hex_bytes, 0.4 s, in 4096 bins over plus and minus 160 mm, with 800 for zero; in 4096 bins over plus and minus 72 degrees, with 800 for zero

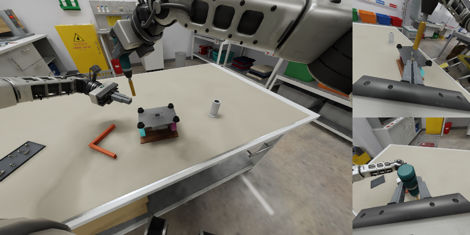R -164 90 396, -73 50 47, 54 0 84, 31. L -197 268 405, 95 25 -20, -21 0 -98, 3. Base. Head 13 42. Camera 417, 0 67 75, 100 0 0

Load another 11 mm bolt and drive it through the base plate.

800800800800800800CFB8677FD8E4800800800FF8800800800800800
